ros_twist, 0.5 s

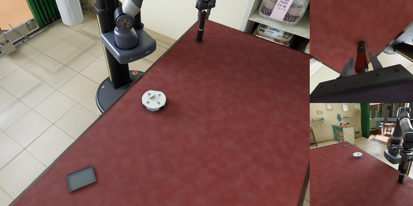R 257 460 173, 0 1 -100, -17 -99 -1, 48. Base. Camera 1190 -524 966, -52 34 -78, 55 84 0

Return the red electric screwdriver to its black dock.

twist: {linear: {x: 0.001, y: 0.001, z: 0.134}, angular: {x: 0.00, y: 0.00, z: 0.00}}
gripper: {position: 0.048}
cmd_vel: {linear: {x: 0.000, y: 0.000}, angular: {z: 0.000}}
